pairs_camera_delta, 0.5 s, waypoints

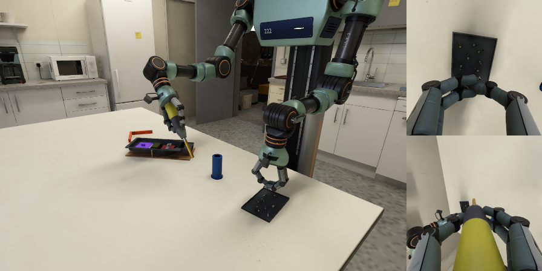R -84 -35 770, 40 89 -21, -48 40 78, 28, tips 0 -23 145, 12 23 146, -12 22 146. L 206 164 714, -4 93 37, -80 -25 55, 0, tips 0 4 129, 12 -4 130, -12 -2 130. Base. Camera 1221, 0 -94 -35

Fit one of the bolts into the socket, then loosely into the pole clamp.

R: position x=+0 y=-1 z=+0 rotation rx=+0.1 ry=+0.0 rz=+0.1 grip=-14 thumb thumb_x=+0 thumb_y=+23 thumb_z=-8 index index_x=+0 index_y=-20 index_z=-8 middle middle_x=+0 middle_y=-21 middle_z=-9 | L: position x=-68 y=-17 z=+3 rotation rx=+4.7 ry=+7.3 rz=+20.0 thumb thumb_x=+0 thumb_y=-5 thumb_z=-3 index index_x=+0 index_y=+5 index_z=-3 middle middle_x=+0 middle_y=+3 middle_z=-2 | base forward=+0 left=+0 turn_left=+0.0
